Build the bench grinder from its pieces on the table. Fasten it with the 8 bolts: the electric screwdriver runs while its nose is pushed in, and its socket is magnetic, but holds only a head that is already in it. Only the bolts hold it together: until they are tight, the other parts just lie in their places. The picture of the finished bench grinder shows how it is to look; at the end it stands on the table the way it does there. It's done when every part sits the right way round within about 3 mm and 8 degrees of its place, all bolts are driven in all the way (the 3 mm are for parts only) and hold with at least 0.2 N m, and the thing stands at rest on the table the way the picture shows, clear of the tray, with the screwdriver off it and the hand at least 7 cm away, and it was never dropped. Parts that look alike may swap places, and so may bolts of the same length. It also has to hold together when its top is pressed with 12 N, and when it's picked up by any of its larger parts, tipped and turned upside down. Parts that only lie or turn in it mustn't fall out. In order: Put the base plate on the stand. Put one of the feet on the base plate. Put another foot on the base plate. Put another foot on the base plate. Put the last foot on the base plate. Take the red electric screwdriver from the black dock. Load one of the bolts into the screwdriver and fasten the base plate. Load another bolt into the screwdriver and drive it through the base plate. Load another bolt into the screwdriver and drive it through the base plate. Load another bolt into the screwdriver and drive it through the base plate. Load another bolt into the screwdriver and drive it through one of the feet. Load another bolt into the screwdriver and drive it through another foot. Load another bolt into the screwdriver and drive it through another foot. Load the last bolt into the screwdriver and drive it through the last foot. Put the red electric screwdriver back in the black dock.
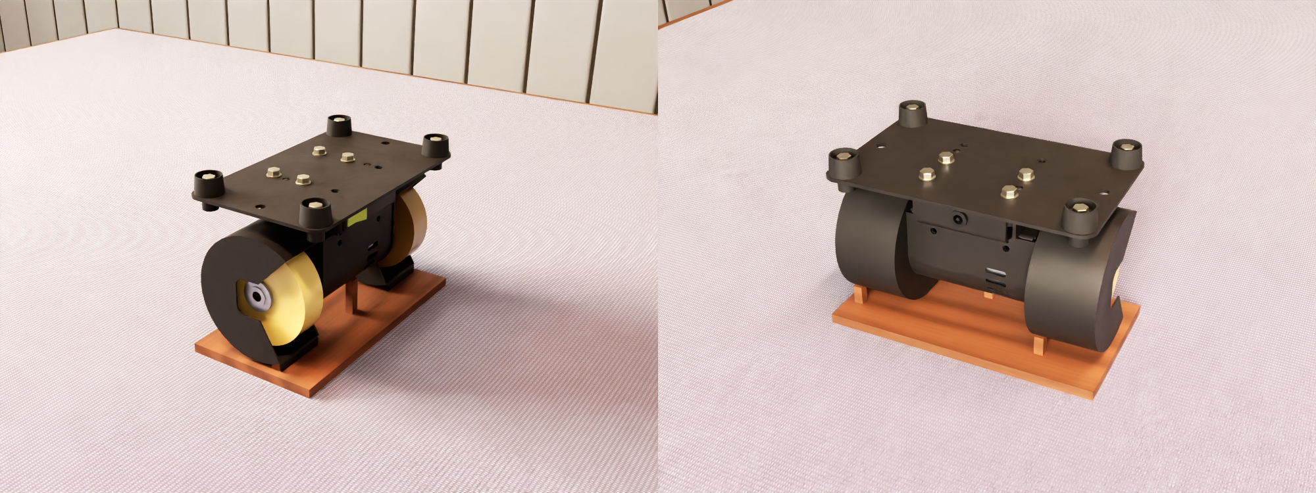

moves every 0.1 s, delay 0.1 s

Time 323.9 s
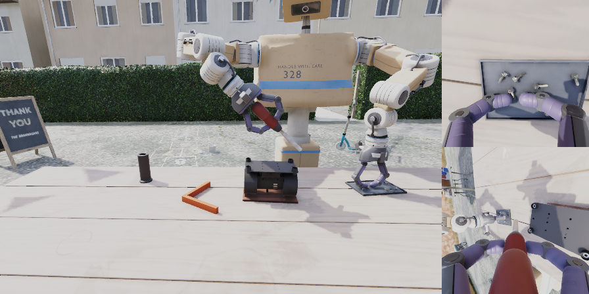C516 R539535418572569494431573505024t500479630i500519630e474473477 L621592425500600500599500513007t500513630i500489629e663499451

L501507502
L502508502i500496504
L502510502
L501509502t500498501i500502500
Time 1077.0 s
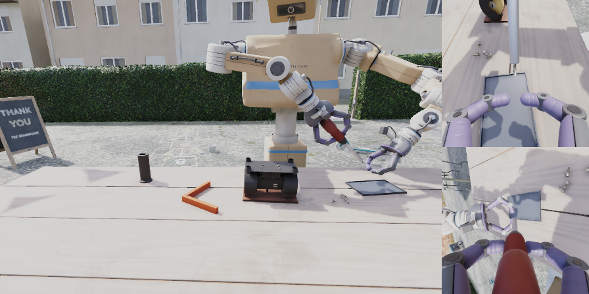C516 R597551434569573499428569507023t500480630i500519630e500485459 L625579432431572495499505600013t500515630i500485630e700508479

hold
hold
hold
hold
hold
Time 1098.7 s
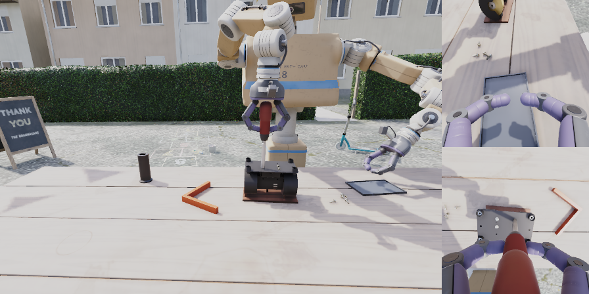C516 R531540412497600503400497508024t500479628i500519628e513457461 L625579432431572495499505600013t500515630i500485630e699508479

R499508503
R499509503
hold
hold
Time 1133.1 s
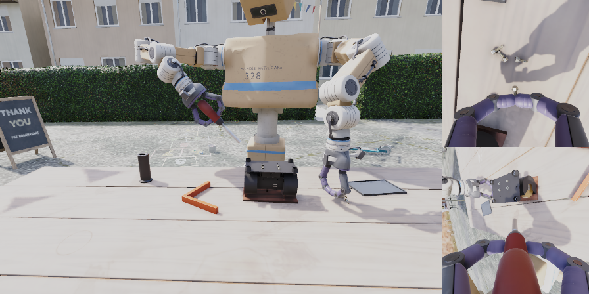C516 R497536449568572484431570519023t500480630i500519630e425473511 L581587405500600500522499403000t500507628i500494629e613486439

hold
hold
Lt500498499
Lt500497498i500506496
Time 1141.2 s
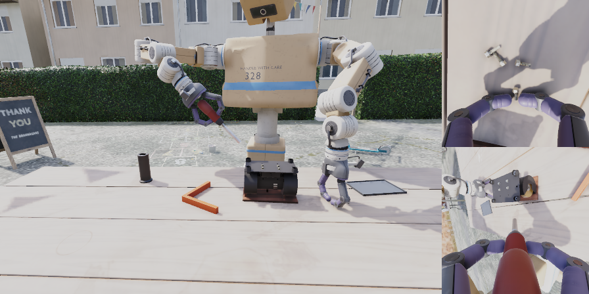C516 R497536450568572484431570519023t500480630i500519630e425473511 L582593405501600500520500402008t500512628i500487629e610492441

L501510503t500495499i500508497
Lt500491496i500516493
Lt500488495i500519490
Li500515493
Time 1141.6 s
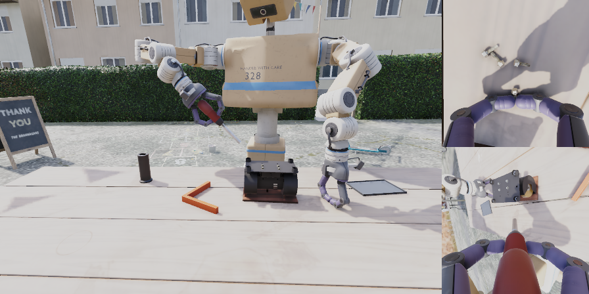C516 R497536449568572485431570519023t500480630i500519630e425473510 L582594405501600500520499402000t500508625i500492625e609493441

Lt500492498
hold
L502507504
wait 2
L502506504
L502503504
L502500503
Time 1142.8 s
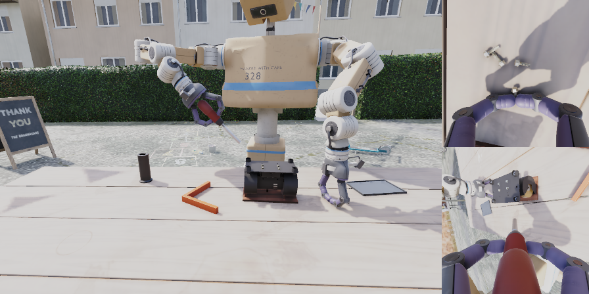C516 R497536449568572484431570519023t500480630i500519630e425473511 L582593405501600500520500402000t500508627i500493628e611491440

L502483502t500488493i500518488
L502480502
L501487502
hold
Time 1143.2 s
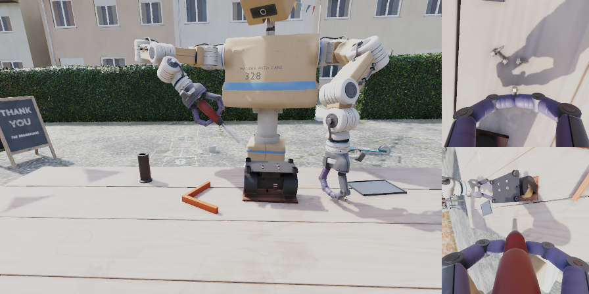C516 R497536449568572484431570519023t500480630i500519630e425473511 L582587405501600500520499402000t500507628i500493629e614486439

hold
Li500519486
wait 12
Lt500489493
hold
hold
hold
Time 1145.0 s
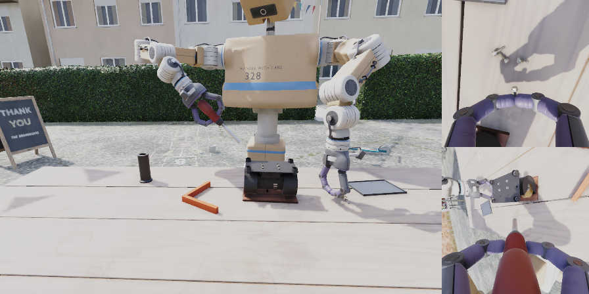C516 R497536449568572484431570519023t500480630i500519630e425473511 L582587406501600500520500402000t500507628i500493629e613486439

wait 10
Li500519485
hold
hold
L501497501500501501500
L502494501500502501500
L502487503500506500500
L502478505500514500500
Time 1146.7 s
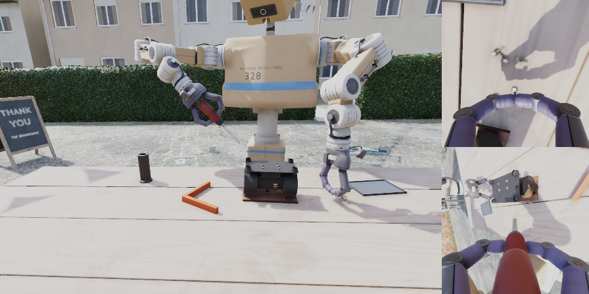C516 R497536449568572484431570519023t500480630i500519630e425473511 L582584406500600500516500401000t500507628i500493629e615484439

L503469508500523500500
L504460512500532500500
L505455516501538500500
L507453519501541500500
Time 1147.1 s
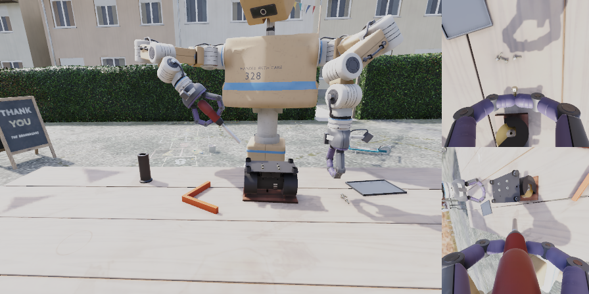C516 R497536449568572484431570519023t500480630i500519630e425473511 L583568410500600499471499404000t500507628i500493629e621470438

L509453521501543500500
L510455523501543499500
L509458524501541499500
L507459525501542500500
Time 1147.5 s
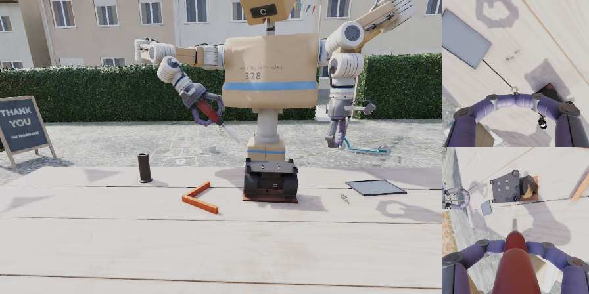C516 R497536449568572484431570519023t500480630i500519630e425473511 L587549419500600499419500441000t500507628i500493629e629453442

L506462525501540500500
L506468524501534499500
L505475520501527499500
L504484513501518500500
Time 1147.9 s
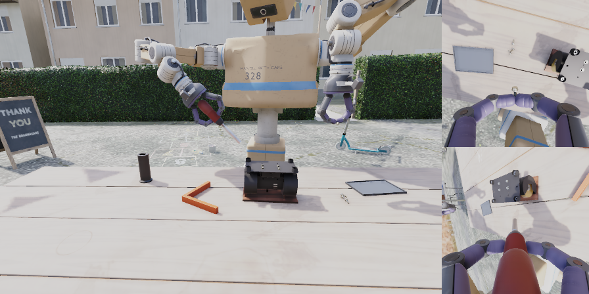C516 R497536450568572484431570519023t500480630i500519630e425473511 L589535428500600499401500488000t500507628i500493629e635441448

L503491507501510500500
L502495503
hold
hold
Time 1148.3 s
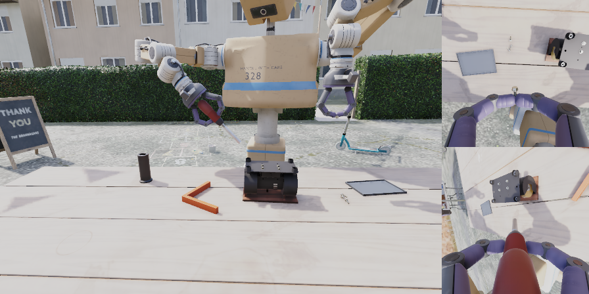C516 R497536449568572484431570519023t500480630i500519630e425473511 L590533430500600500400500497000t500507628i500493629e636440449

hold
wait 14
R503498500 L501500501500497501500
R506498500 L500501501501493501500
R507498500 L500504501502485502500e501504496
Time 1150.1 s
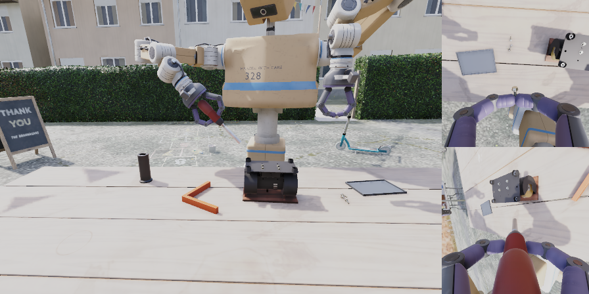C516 R498536449568572484431570519023t500480630i500519630e425473510 L590533430500600500400500494000t500507628i500493629e636441449

R508499500 L500508501503475504500
R511499498 L500510500504467505500
R515499497 L500512500506462505500
R518498496 L500513500507460504500
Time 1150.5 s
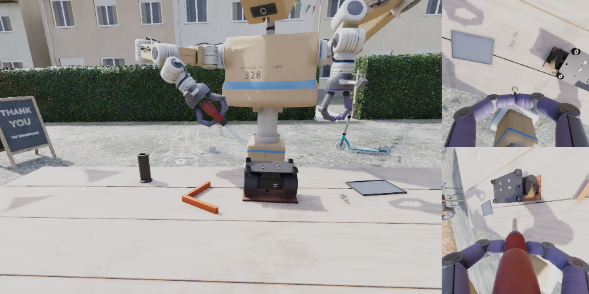C516 R502536448568572485431570519023t500480630i500519630e427473507 L589537430493600505411496454000t500507628i500493629e641446446

R520498496 L500514500507460504500
R522498496 L500514499508460504500
R525499496 L499514499509460504500e511519497
R526500496 L499514499510460503500
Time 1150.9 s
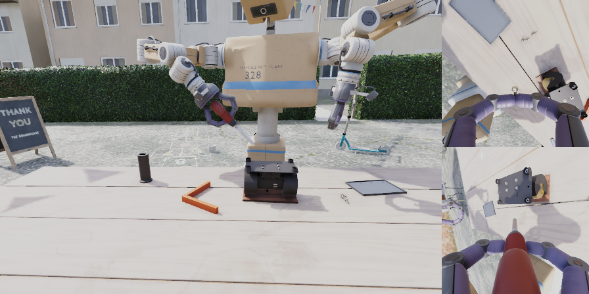C516 R511537446568572485431569519023t500480630i500519630e431474501 L588544429483598510453501412000t500507628i500493629e646455445

R526501495 L498514500512460502500
R526502495 L498514500513460502500
R525502495i500478486 L499514501514461502500
R525502494 L499513500514461501500
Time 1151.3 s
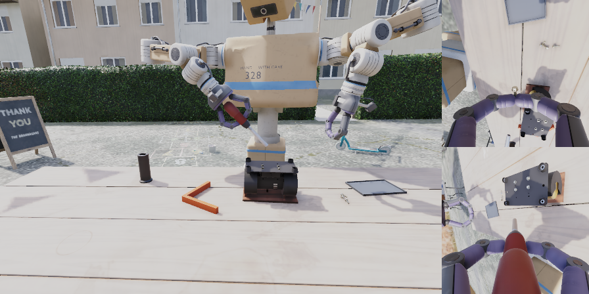C516 R522538443568572485431569519023t500480630i500519630e438476493 L587551429473595515512518402000t500507628i500493629e651464444

R526502494 L499513499515462501500
R525503495 L499514500516462500500e505517500
R525503496 L499514500518463499500
R525504496 L498514500519463499500i500519484
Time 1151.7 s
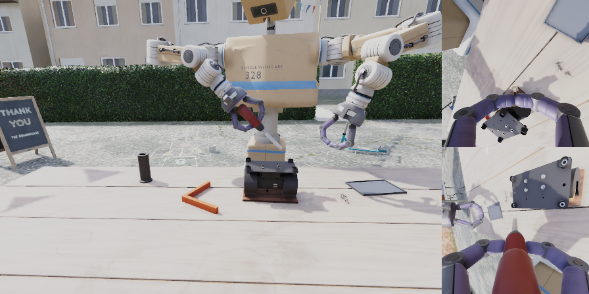C516 R533540439568572485431569519023t500480630i500519630e446477486 L586557428464591519562539432000t500507628i500493629e654472444

R523505495 L499514501519464499500
R522505495 L499513500520464499500
R522506496499500500500 L499513500521464498500
R521507496 L499513500521466497500
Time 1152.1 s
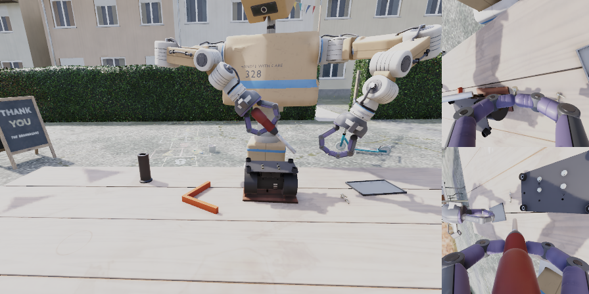C516 R544543437568572485430569519023t500480630i500519630e455480481 L585564428454586524586549488000t500507628i500493629e656481445

R521508496 L498514500522466497500
R520508497 L498514500524466497500
R518509498 L498513500525467497500
R514509498 L498513500526467496500t500490493e495517500
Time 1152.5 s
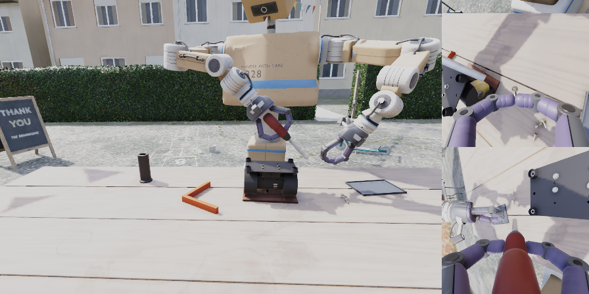C516 R554548434568572484431570518023t500480630i500519630e464483478 L585570427446579527579537549000t500507628i500493629e656490446

R511507499 L498513499526468496500
R509505500 L497512499525471496500
R507505500 L497511501523475497500
R505504500 L498508502516482497500
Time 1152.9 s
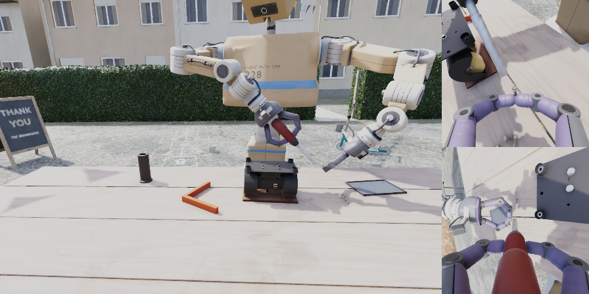C516 R559552433568572484430570518023t500480630i500519630e468486476 L584576426438572530549505587000t500507628i500493629e654498447

R503502500 L499504502510488498500
R502501501 L499501501506493499500
R502501501
hold
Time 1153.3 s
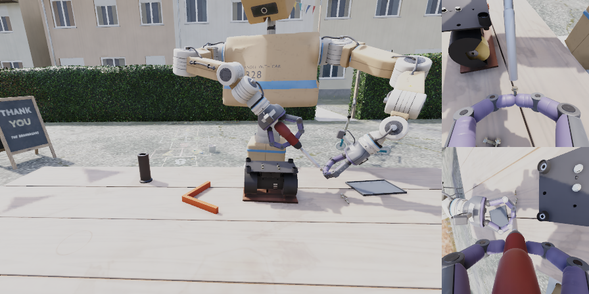C516 R561554432568572484431570518023t500480630i500519630e470487476 L583579426435570530534491594000t500507628i500493629e653500448

L500497502
hold
hold
hold
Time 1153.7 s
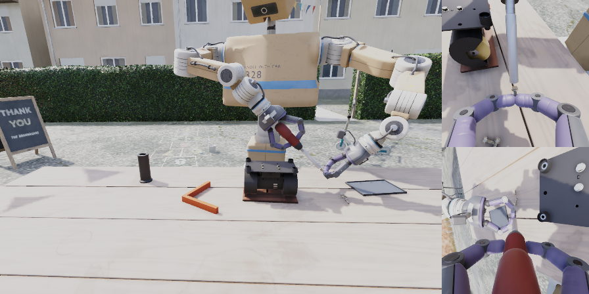C516 R561554432568572484431570518023t500480630i500519630e470487476 L583578426435570530534491594000t500507628i500493629e654500448

R499498501
hold
hold
hold
hold
hold
hold
hold
hold
hold
hold
hold
hold
hold
Lt500490494
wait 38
R501500502499499500500
R503502502498498501500
R503501502
R502499501499499500500
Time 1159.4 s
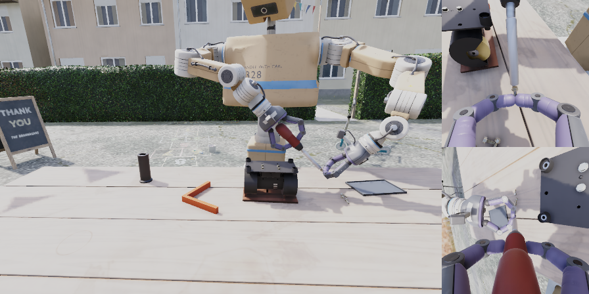C516 R562555432567572484430569516023t500480630i500519630e471487476 L583578426435570530534491594000t500507628i500493629e654500448

R500499501497497500500 Li500520483
R500500502494495501500
R500499502497498501500
R500499502503503499500
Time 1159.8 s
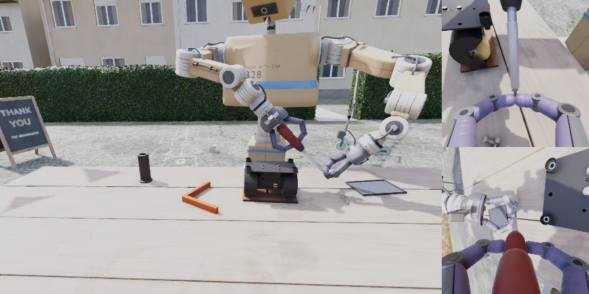C516 R562556432568572484428569509023t500480630i500519630e472487476 L583578426435570530534491594000t500507628i500493629e654500448

R500499501507507498500
R499499501508508498500
hold
R499498501499500500500
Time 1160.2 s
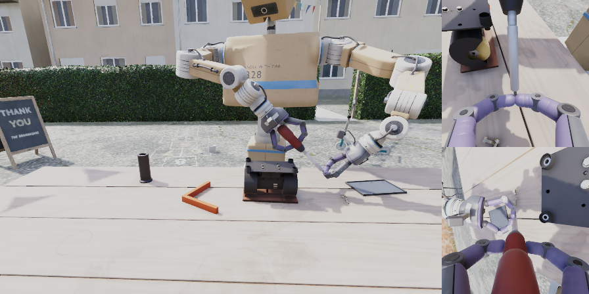C516 R563556432568572484432570522023t500480630i500519630e472489476 L583578426435570530534491594000t500507628i500493629e654500448

R499497501496497501500
R499497501496496501500
R499497502497497501500
hold
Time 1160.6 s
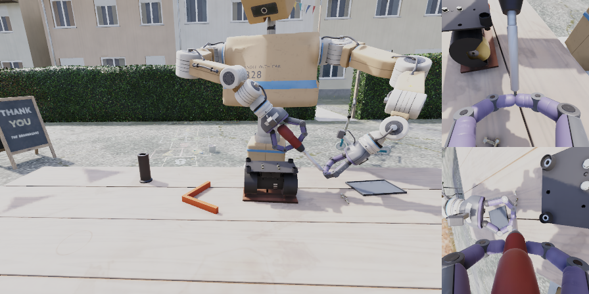C516 R563556432568572484430570516023t500480630i500519630e472488476 L583578426435570530534491594000t500507628i500493629e654500448

R498498501
hold
hold
hold
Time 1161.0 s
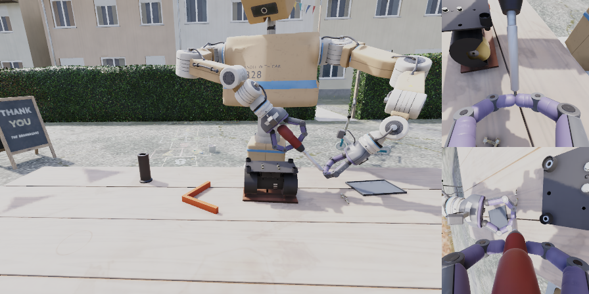C516 R563556432568572484430570515023t500480630i500519630e472488476 L583578426435570530534491594000t500507628i500493629e654500448

hold
hold
R499498502
R500498502
hold
Ri500478487
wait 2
L499499502t500494497i500512491
Lt500499500i500501500
Lt500502500i500498500
R499498501 Lt500504500i500496500
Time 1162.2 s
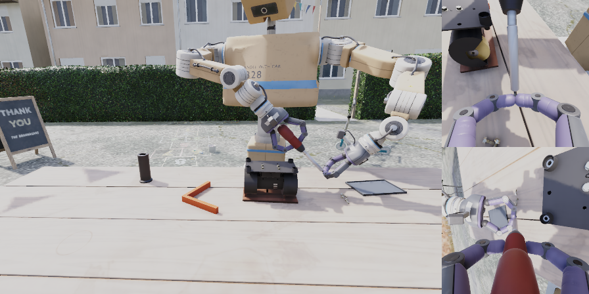C516 R563556432568572484430569515023t500480630i500519630e472488476 L583578426435570530534491594000t500507629i500493629e654500448

Lt500506500i500495500
hold
Lt500503501i500497501
Lt500502501i500497501
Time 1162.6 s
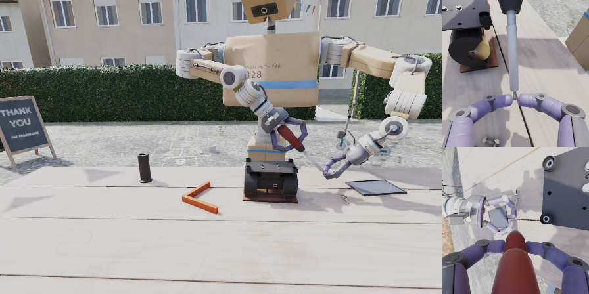C516 R563556432568572484430570515023t500480630i500519630e472488476 L583579426435570530534491594009t500513629i500488629e654500448

hold
hold
hold
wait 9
R498496502
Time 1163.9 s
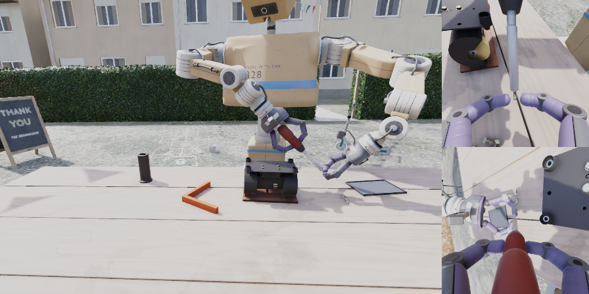C516 R563556432568572484430570515023t500480630i500519630e472488476 L583579426435570530534491594012t500514630i500486630e654500448

R496494503
R493491503
R490489504
R489487504
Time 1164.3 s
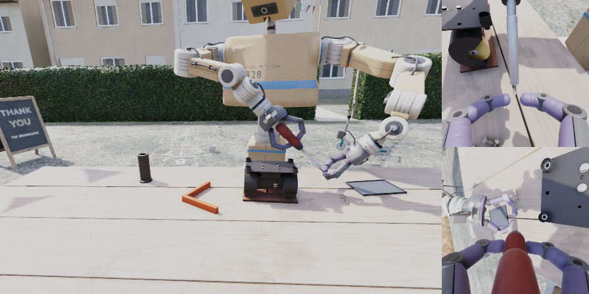C516 R560553433568572483430570515023t500480630i500519630e469486476 L583579426435570530534491594012t500514630i500486630e654500448

R489487504
R492489503
R495492502
hold
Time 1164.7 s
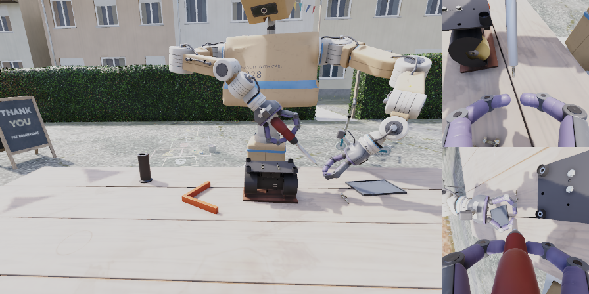C516 R557549434568572484430570515023t500480630i500519630e465484477 L583578426435570530534491594012t500514630i500486630e654500448

hold
R499498502
hold
hold
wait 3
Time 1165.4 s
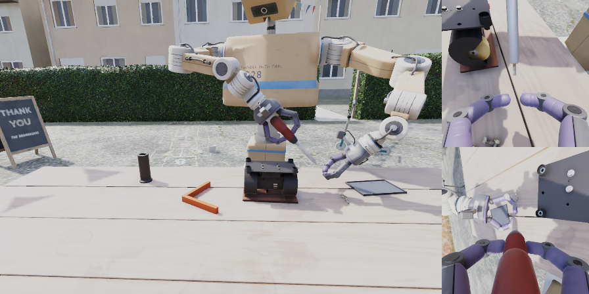C516 R557549434568572484430570515023t500480630i500519630e465484477 L583579426435570530534491594012t500514630i500486630e654500448

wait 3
B500501501
B499509508
B497522520
B496535532
B495545540
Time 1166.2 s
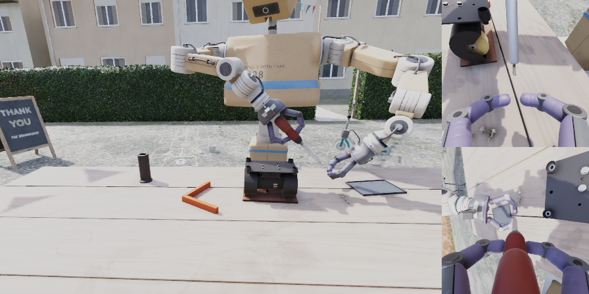C516 R566549433569571486430570512023t500480630i500519630e478484471 L593578427434570528530491595012t500514630i500486630e667500452

B494548543
B494544540
B495535531
B497521519
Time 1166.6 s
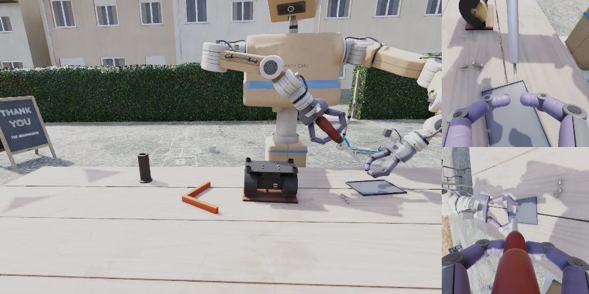C516 R600549433569572495428569504023t500480630i500519630e503484460 L627579430431569519518491598012t500514630i500486630e694500463

hold
hold
hold
hold
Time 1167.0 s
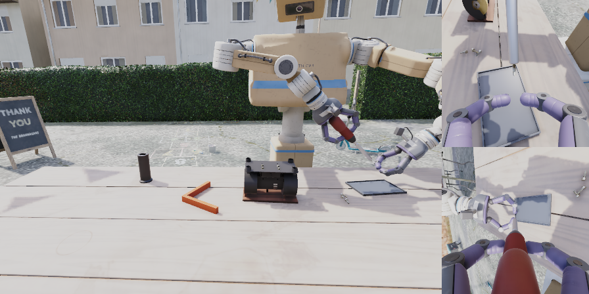C516 R603549433570572496428570502023t500480630i500519630e506484459 L631578431431570518516491598012t500514630i500486630e697500465

hold
hold
L498498501
hold
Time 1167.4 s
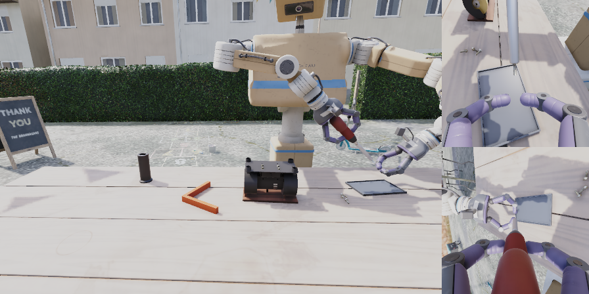C516 R605549434569572496428570502023t500480630i500519630e506484459 L632579431430570518516491598012t500514630i500486630e697500465

hold
hold
hold
hold
hold
